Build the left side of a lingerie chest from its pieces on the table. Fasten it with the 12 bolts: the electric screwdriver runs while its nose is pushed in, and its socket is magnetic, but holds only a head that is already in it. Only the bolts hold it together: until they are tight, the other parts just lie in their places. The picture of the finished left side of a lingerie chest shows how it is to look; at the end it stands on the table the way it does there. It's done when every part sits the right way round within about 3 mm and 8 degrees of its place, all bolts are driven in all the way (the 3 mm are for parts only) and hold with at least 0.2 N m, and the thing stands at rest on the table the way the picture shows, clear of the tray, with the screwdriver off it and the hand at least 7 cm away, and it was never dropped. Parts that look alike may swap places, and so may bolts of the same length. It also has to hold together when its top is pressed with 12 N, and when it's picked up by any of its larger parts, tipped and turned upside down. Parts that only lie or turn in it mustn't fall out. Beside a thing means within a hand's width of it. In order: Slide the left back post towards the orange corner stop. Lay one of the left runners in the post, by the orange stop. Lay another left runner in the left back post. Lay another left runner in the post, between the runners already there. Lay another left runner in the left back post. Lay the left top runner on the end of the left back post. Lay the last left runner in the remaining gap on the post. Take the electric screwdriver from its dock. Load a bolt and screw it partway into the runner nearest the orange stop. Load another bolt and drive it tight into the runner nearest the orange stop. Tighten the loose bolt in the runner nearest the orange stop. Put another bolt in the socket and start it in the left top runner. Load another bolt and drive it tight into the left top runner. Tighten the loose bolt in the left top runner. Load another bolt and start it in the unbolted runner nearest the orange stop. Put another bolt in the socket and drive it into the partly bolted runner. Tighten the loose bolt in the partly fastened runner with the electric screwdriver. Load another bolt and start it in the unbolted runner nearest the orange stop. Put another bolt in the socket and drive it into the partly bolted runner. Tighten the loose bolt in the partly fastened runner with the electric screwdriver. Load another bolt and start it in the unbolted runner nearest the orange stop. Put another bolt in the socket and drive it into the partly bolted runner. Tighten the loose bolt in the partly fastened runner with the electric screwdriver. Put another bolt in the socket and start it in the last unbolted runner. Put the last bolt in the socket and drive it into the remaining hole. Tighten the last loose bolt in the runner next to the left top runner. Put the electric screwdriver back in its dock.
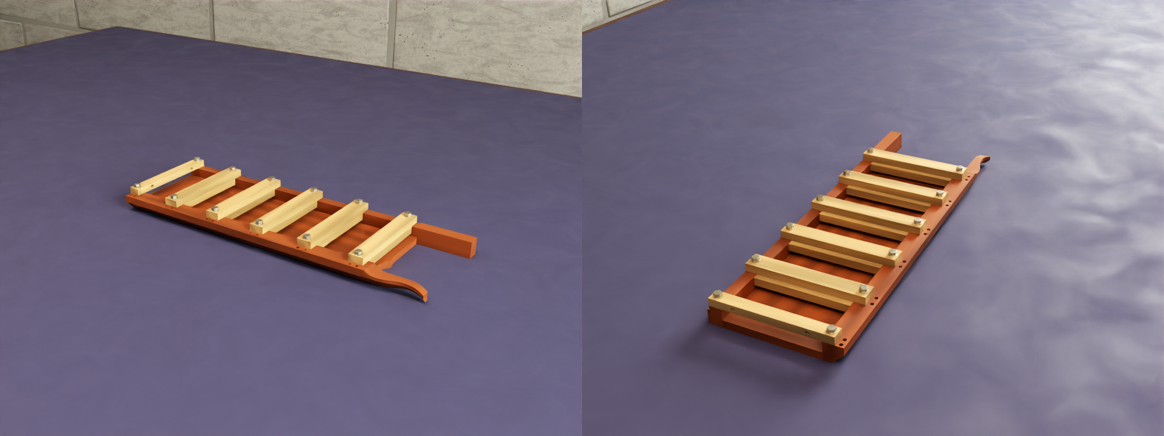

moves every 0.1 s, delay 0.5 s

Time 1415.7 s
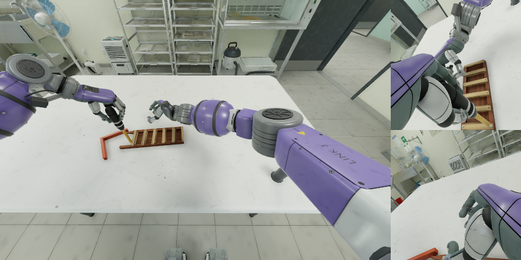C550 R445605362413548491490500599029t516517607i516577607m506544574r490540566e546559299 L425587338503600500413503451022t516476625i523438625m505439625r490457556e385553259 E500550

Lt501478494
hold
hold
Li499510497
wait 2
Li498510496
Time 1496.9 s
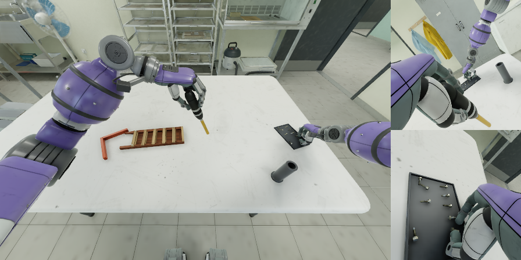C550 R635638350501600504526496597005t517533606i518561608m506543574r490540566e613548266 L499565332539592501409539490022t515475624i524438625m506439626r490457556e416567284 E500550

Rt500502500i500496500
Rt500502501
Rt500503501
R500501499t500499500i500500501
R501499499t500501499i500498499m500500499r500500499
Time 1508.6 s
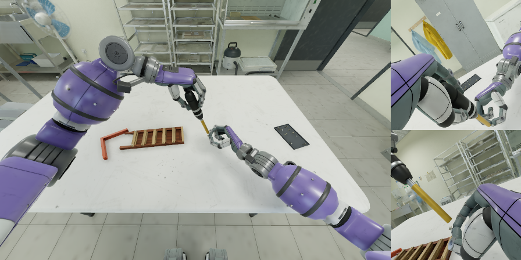C550 R513608333409536522510469595000t517539606i519551608m507543570r490541563e599587242 L499566332539592502408539490022t516476625i524438625m506439626r490457556e415567284 E500550

hold
R500500500
hold
hold
R500500500
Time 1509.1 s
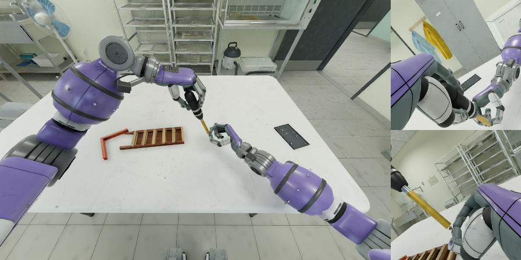C550 R513607335406528521512470595000t517539606i519551608m507543570r490541563e599587244 L499566332539592502408539490022t515476625i524438625m506439626r490457556e415567284 E500550

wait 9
Lt502477493
R501500499
R502499497
R503499495499501500500
R502499497
R500499499
R500498501
hold
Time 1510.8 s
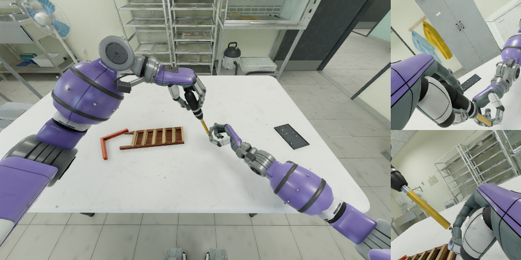C550 R513607335406528521512470595000t517539606i519551608m507543570r490541563e599587244 L499566332539592502408539490022t515476625i524438625m506439626r490457556e415567284 E500550

R500498500
R500499500
R501499501
hold
R500500500
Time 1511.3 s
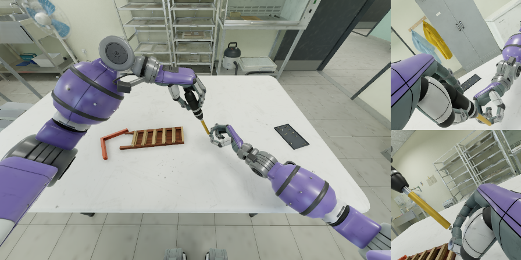C550 R514606334407529521513471595000t517539606i519551608m507543570r490541563e599587243 L499566332539592502408539490022t515476624i524438625m506439626r490457556e415567284 E500550

hold
hold
hold
hold
hold
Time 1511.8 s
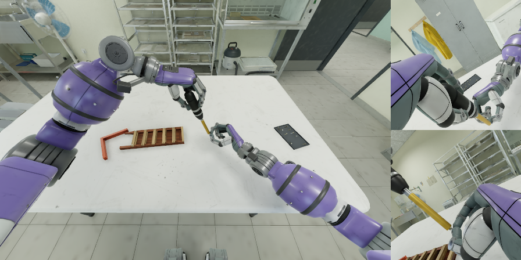C550 R514606334407529521513471595000t517539606i519551608m507543570r490541563e599586243 L499566332539592502409539490022t515476624i524438625m506439626r490457556e415567284 E500550

hold
hold
Li498509497
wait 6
R500500500500500501500
R500500499499501503500
R499500498497501506500
R499501498495502510500e492510492
R499502499494502513500
R498503499493503514500
R498502499493503513500
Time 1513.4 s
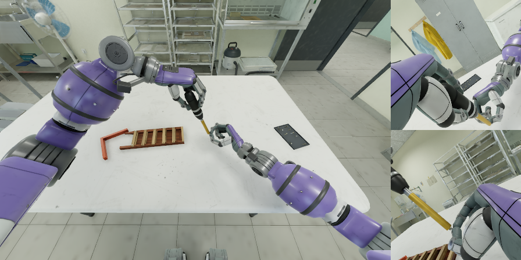C550 R514606334406528521513471595000t517539606i519551608m507543570r490541563e599587242 L499566332539592502409539490022t515476624i524438625m506439626r490457556e415567284 E500550

R498502498494502512500
R499501498496501509500
hold
Rt501502499
hold
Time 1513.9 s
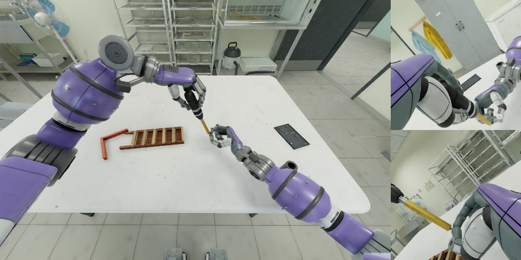C550 R513606333403511523521484596000t517539606i519551608m507543570r490541563e594591239 L499565332539592502409539490022t515475624i524438625m506439626r490457556e415567284 E500550

hold
hold
hold
hold
hold
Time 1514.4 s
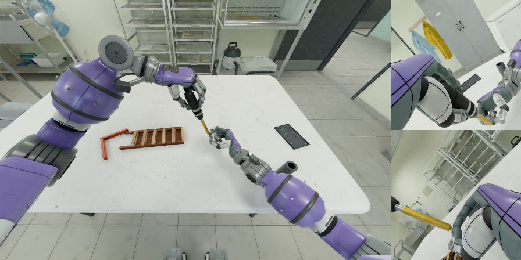C550 R513606333403503524524491597000t517539606i519551608m507543570r490541563e593593238 L499565332539592502408539490022t516475624i524438625m506439626r490457556e415567284 E500550

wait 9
R500501500
R500502500
R500503501502500497500
R500502502504499492500
R499501502506497488500
R499500502507497486500
R498501501508497485500
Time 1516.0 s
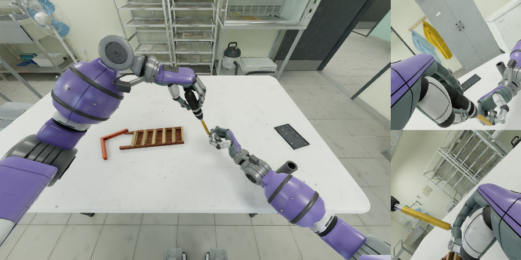C550 R513606333403503524524491597000t518539606i519551608m507543570r490541563e593593238 L499565332539592502408539490022t516475624i524438625m506439626r490457556e415567284 E500550

R498501501508497485500
R499502500506497488500
R499501500
hold
hold
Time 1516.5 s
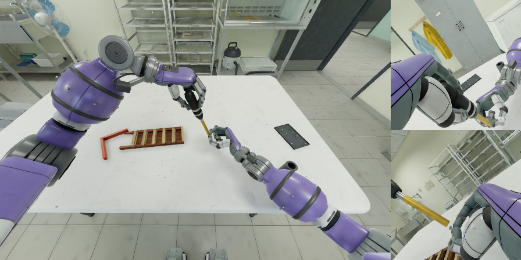C550 R512607334404517522518479596000t518539606i519551608m507543570r490541563e595591240 L499566332539592502408539490022t516475624i524438625m506439626r490457556e415567284 E500550

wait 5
Rt500501500
hold
hold
Rt500502499
hold
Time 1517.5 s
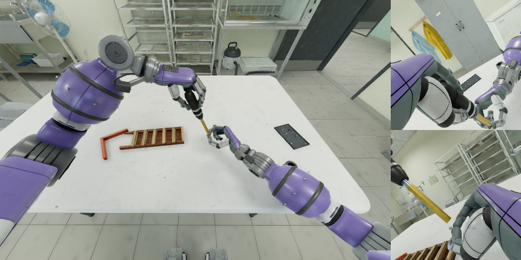C550 R512609334406529521512470595000t518539606i519551608m507543570r490541563e597588243 L499565332539592502408539490022t516475624i524438625m506439626r490457556e415567284 E500550

hold
hold
hold
hold
hold
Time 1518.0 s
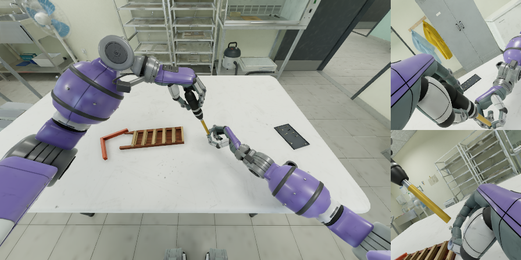C550 R512609334406529521512470595000t518539606i519551608m507543570r490541563e597588243 L499565332539592502408539490022t516475624i524438625m506439626r490457556e415567284 E500550

Lm499512494
Lt501477493
Li499508498
hold
Lm500511495
Li498509497
Lt501478494
hold
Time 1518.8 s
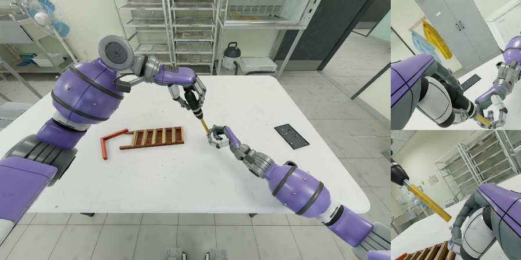C550 R512609334406529521512470595000t518539606i519551608m507543570r490541563e597588243 L499565332539592502408539490022t515475624i524438625m506439625r490457556e415567284 E500550

hold
hold
hold
hold
hold
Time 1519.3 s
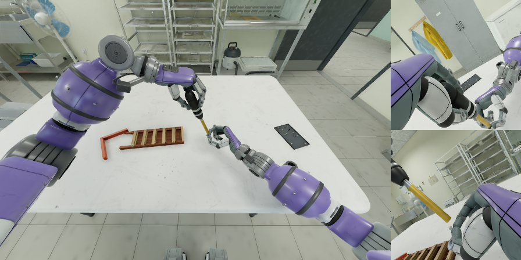C550 R512609334406529521512470595000t518539606i519551608m507543570r490541563e597588243 L499565332539592502408539490022t515475624i524438625m506439626r490457556e415567284 E500550

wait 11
R501498501501497500500
R504496503503495500500
R505495503502496500500
R504496502501498499500 Lt502477493
hold
R501498500
hold
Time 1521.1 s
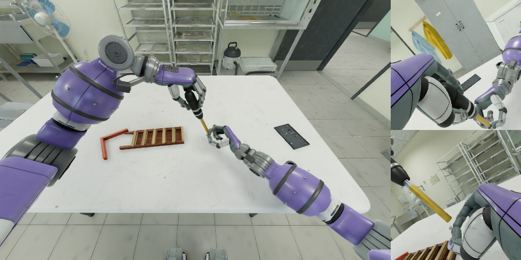C550 R512608334406528518508468594000t518539606i519551608m507543570r490541563e599586246 L499565332539592502408539490022t515475625i524438625m506439626r490457556e415567284 E500550

hold
hold
hold
hold
hold
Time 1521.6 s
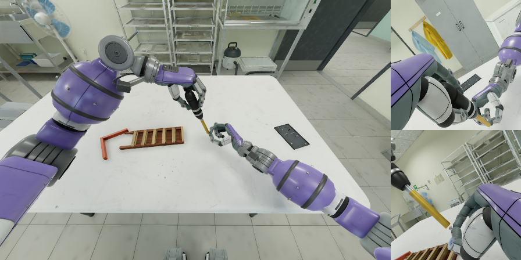C550 R514606335406529516506467594000t518539606i519551608m507543570r490541563e600584247 L499565332539592502408539490022t515475624i524438625m506439626r490457556e415567284 E500550

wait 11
R499501500500500501500
R498501499501501502500
hold
R498499500
R499498501
R499498500
R500498500
R501498500
hold
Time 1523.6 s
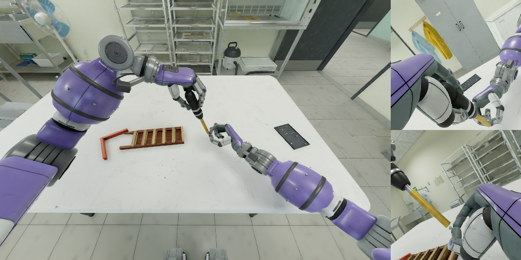C550 R513607334405527517508467594000t518539606i519551608m507543570r490541563e599586246 L499565332539592502408539490022t515475624i524438625m506439626r490457556e415567284 E500550

hold
hold
hold
hold
hold
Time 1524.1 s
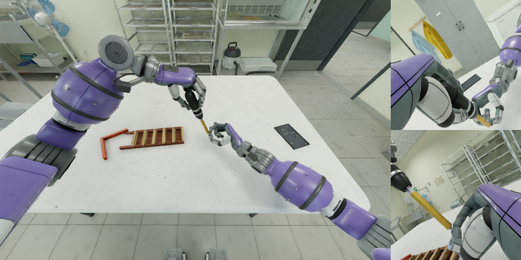C550 R513606335405527517508467594000t518539606i519551608m507543570r490541563e599585246 L499565332539592502408539490022t515475624i524438625m506439626r490457556e415567284 E500550

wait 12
R500500500499500501500
R500500500499500503500
R500500500497501506500
R498501499495502509500
R498501498494502512500
R498502498493502513500
R498502499493502513500
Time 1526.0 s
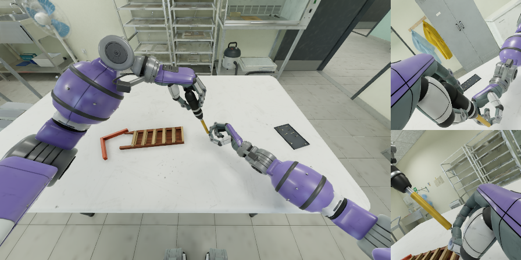C550 R513606335405526517508468594000t518539606i519551608m507543570r490541563e599585246 L499565332539592502408539490022t515475624i524438625m506439626r490457556e415567284 E500550

R498502499493502513500 Li499509497
R499501499495502510500
Lm499512494
hold
hold
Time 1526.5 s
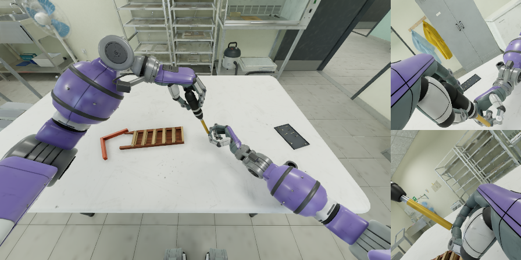C550 R512606334402508519517481597000t518539606i519551608m507543570r490541563e596589244 L499566332539592502408539490022t515475624i524438625m506439626r490457556e415567284 E500550

Lt503478494
Lm500512495
hold
hold
hold
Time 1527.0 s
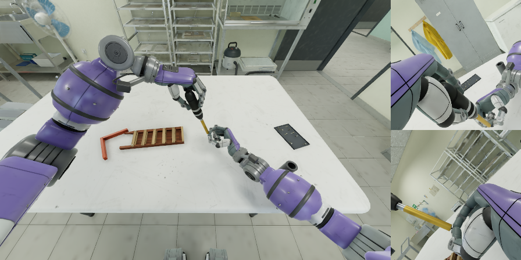C550 R512606334402501520520486597000t518539606i519552608m507543570r490541563e594591242 L499566332539592502408539490022t515475624i525438625m506439625r490457556e415567284 E500550

hold
R500500499500500501500 Lt501478493
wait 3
Lt501478494
hold
hold
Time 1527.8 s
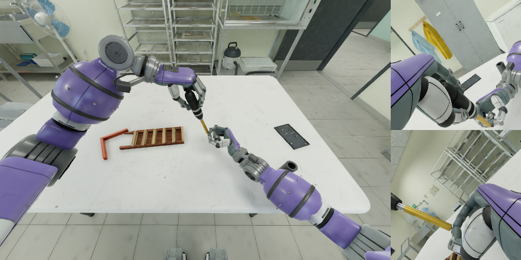C550 R512606334402500520520487597000t518539606i519552608m507543570r490541563e594591242 L499565332539592502408539490022t516475624i525438625m507439626r490457556e415567284 E500550

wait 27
Rt500501499i500499499
Ri500499500
Rt500499500i500501500
Rt500498500
Rt500497500i500503500
Rt500495500i499507500m500500501r500500501
Rt500494501i499509500m500500502r500500502
Rt500496500r500499503
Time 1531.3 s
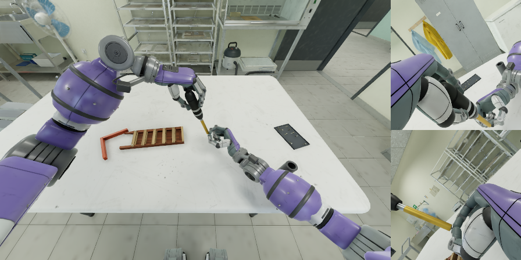C550 R512606334402500520520487597000t518538606i519552608m507543570r490541563e594591242 L499565332539592502408539490022t516475624i525438625m507439626r490457556e415567284 E500550

Rm500500502
Rm500500502
Rt500498500i499503500m500500502
Rt500496500i499504499
Ri499503500 L500499500
Ri500502500
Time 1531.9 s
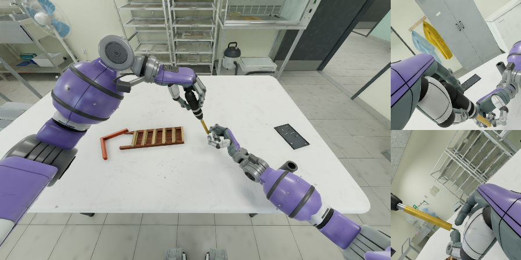C550 R512606334402500520520487597005t517532606i518561608m507543572r490540565e594591242 L499565332539592502408539490022t516476624i525438625m507439626r490457556e415567284 E500550

L500498500
R502500500 L499496499
R505500499 L498494499
R509500498 L497491499
R511499497500500499500 L495490500
R508498500499500496500 L489499504
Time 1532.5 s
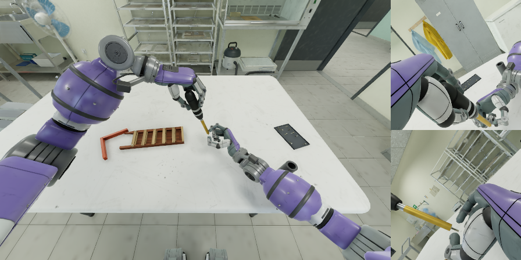C550 R512606334402500520520487597011t517528606i517565608m507543574r490540566e594591242 L499565332539592502408539490022t516476624i525438625m507439626r490457556e415567284 E500550

R505496503497500493500 L482512508
R503495506495499490500 L471521511500500499500
R503494507494499487500 L464522512
R503494507493499485500 L458525514500500499500
R504493506493500485500 L457527515500500499500
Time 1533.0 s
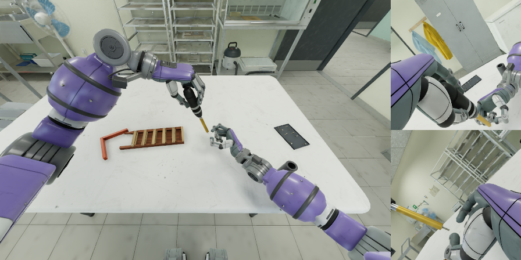C550 R516605333402501520520486597011t517528606i518566608m507543574r490540566e597589241 L498562332539592502408539490022t516475624i525438625m507439626r490457556e414565284 E500550

R504493506493500485500 L461528515500500499500
R503494506494499486500 L469528512500500499500
R503494505495499488500 L480528508
R503495504495500490500 L490527504
R502495504496500492500 L498522501500500500500
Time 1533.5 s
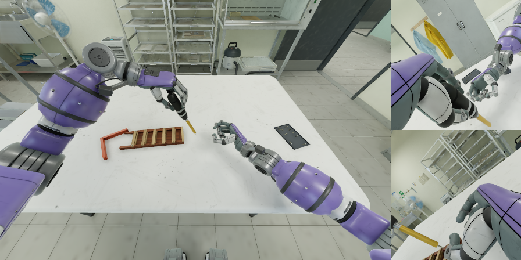C550 R517604336404523518517492598011t517528606i518566608m507543574r490540566e604581246 L481573338541591502409541490022t516476624i525438625m507439626r490457556e408569277 E500550

R502497503497499494500 L500515499
R501498502 L501507499
hold
L500499500
hold
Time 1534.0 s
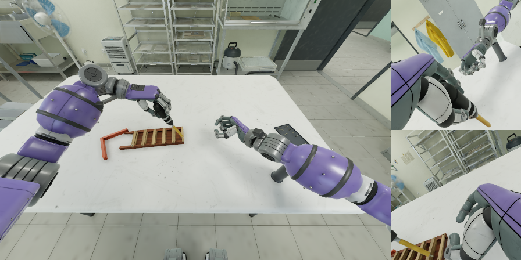C550 R520604337411543515516498599011t517528606i518566608m507543574r490540566e609575251 L470589342542591502410542490022t516476624i525438625m507439626r490457556e408574274 E500550

hold
hold
hold
hold
hold
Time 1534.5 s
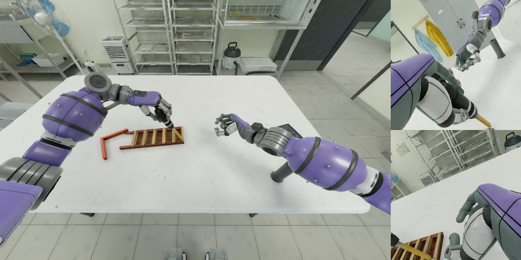C550 R520601339413548513515500599011t517528606i518566608m507543574r490540566e609569255 L470591342542591502410542490022t516476624i525438625m507439626r490457556e408573274 E500550

hold
Li498509497
hold
hold
hold
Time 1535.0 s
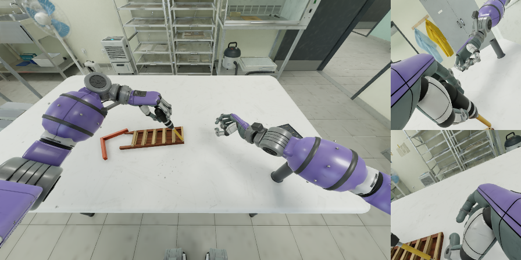C550 R519601339413548513515500599011t517528606i518566608m507543574r490540566e609569255 L469591342542591502410542490022t516476624i525438625m507439626r490457556e408573274 E500550

hold
hold
hold
hold
hold
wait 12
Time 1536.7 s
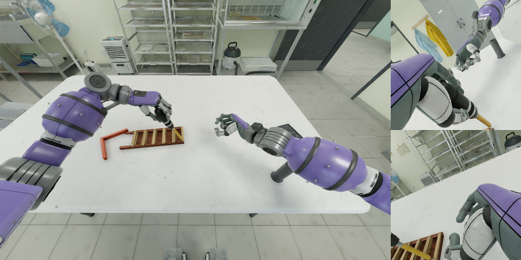C550 R519601339413548513515500599011t517528606i518566608m507543574r490540566e609569255 L469591342542591502410542490022t516476624i525438625m507439626r490457556e408573274 E500550

hold
hold
hold
hold
hold
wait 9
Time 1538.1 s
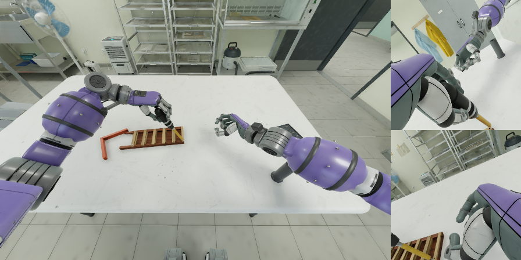C550 R519601339413548513515500599011t517528606i518566608m507543574r490540566e609569255 L469591342542591502410542490022t516476624i525438625m507439626r490457556e408573274 E500550

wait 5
L499500502
L498500503
L497500504
L498500503
L499500502
hold
hold
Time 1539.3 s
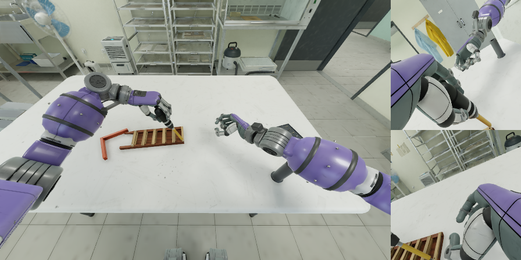C550 R519601339413548513515500599011t517528606i518566608m507543574r490540566e609569255 L469591343542591502410542490022t516476624i525438625m507439626r490457556e408573274 E500550

hold
hold
hold
Lm499512494
hold
hold
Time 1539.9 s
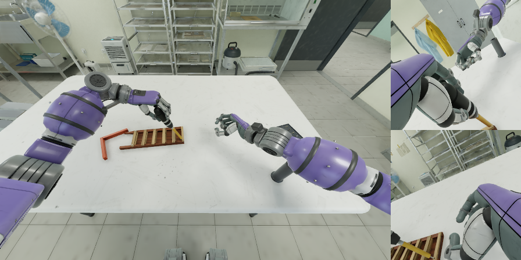C550 R519601339413548513515500599011t517528606i518566608m507543574r490540566e609569255 L468591344542591502410542490022t516476624i525438625m507439626r490457556e409573275 E500550

hold
hold
hold
hold
Lt501478494
hold
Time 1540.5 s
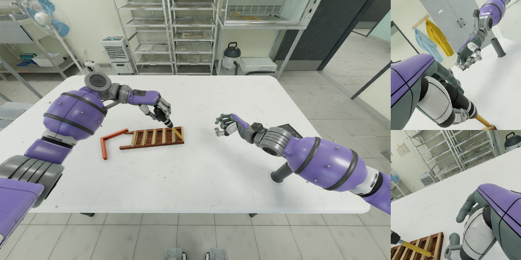C550 R519601339413548513515500599011t517528606i518566608m507543574r490540566e609569255 L468591344542591502410542490022t516476624i524438625m506439625r490457556e409573275 E500550

hold
hold
hold
hold
hold
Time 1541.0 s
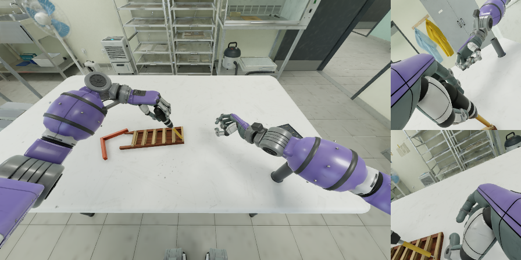C550 R519601339413548513515500599011t517528606i518566608m507543574r490540566e609569255 L468591344542591502410542490022t516476624i524438625m506439625r490457556e409573275 E500550

Lm500511495
hold
hold
Lm499511495
hold
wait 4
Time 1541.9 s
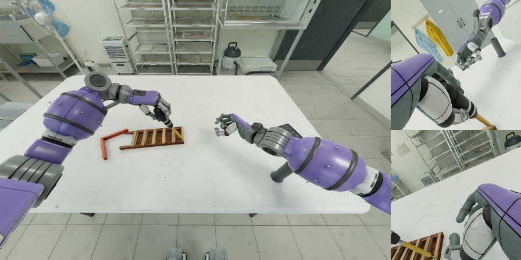C550 R519601339413548513515500599011t517528606i518566608m507543574r490540566e609569255 L468591344542591502410542490022t516476625i524438625m507439625r490457556e409573275 E500550

hold
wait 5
Lt500477493
hold
hold
Lt502478494
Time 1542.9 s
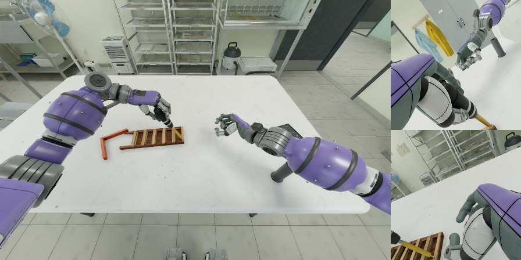C550 R519601339413548513515500599011t517528606i518566608m507543574r490540566e609569255 L468591344542591502410542490022t516476625i524438625m506439625r490457556e409573275 E500550

hold
L500500499
L500500498
L499500498
L499500499
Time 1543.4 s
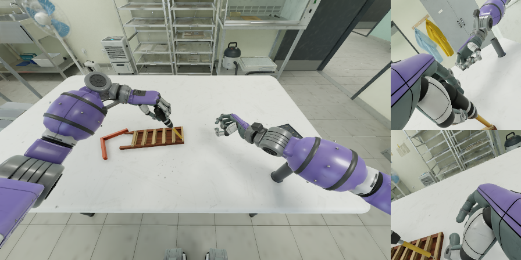C550 R519601339413548513515500599011t517528606i518566608m507543574r490540566e609569255 L468591344542591502410542490022t514475624i524438625m506439626r490457556e409573275 E500550

L499502499
hold
L499501500
L500500500
Lt503478494
